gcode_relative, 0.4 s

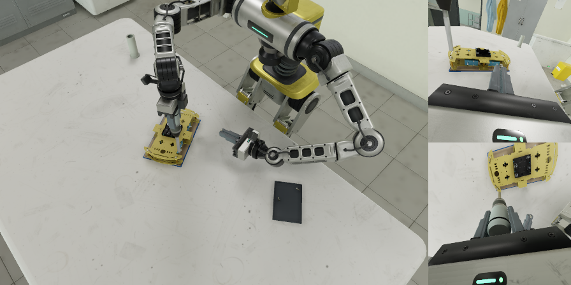R 509 37 1007, 1 0 -100, -84 -55 -1, 35. L 348 89 855, 26 -96 -9, -97 -26 -1, 2. Base. Camera 858 651 1822, -38 -46 -80, -76 65 -1

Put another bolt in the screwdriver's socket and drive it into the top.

T1 G91 G1 X-73.8 Y17.7 Z27.9 A-0.4 B0.1 C0.0 S24.6
T2 G91 G1 X0.0 Y0.0 Z0.0 A0.0 B0.0 C0.0 S4.4
